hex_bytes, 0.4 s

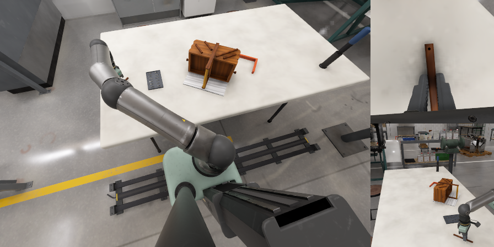R -415 609 526, -7 99 -12, -88 0 48, 11. Base. Camera 623, 0 91 40, 100 0 0

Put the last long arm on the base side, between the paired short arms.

7CE77C5EC7DD8008BDE85800800800
